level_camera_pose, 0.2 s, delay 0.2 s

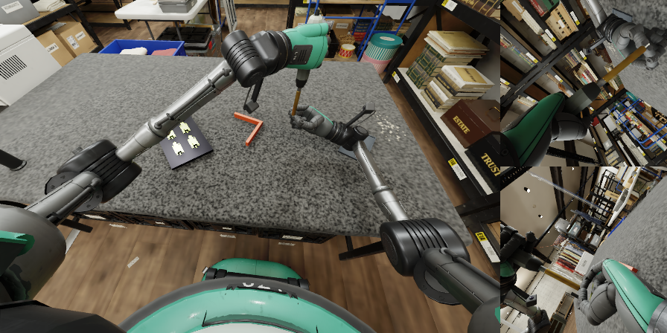R 114 345 399, -89 -26 -38, -39 -3 92, 0, tips 19 41 106, 19 53 108, 7 45 63, -10 43 56, -22 42 51. L 131 176 464, 23 6 97, -97 -11 23, 0, tips 35 -64 103, 21 -39 66, 6 -38 66, -9 -34 62, -22 -32 59. Base. Camera 509, -1 83 55, 100 1 0
R528586350411474462461497592000t500500500i500500500m500500500r500500500l500500500 L533544366523506597403489523000t500500500i500500500m500500500r500500500l500500500 B500500500

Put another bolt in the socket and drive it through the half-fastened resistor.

R528587350411475461461497592000t500504498i501496498 Lt499499499i500492492m500493493r499493493l500493489
